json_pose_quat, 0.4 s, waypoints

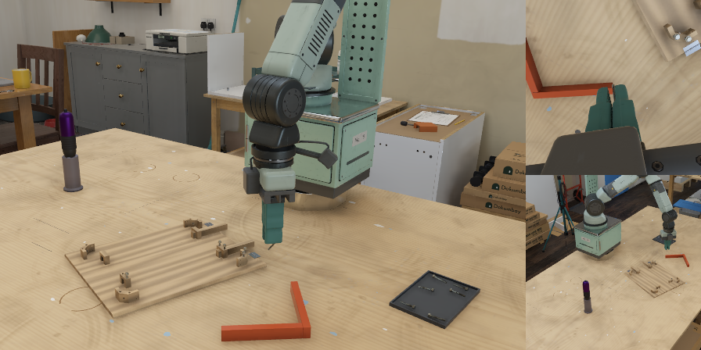R 426 178 108, -1 1 -100, -68 -73 -1, 6. Camera 1094 614 485, -78 -53 -33, -57 82 2
{"arm": {"position": [0.426, 0.178, 0.108], "rotation": [0.005, -0.930, 0.368, 0.005], "gripper": 0.006}}

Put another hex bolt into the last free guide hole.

{"arm": {"position": [0.455, 0.124, 0.109], "rotation": [0.058, -0.813, 0.575, 0.072], "gripper": 0.000}}
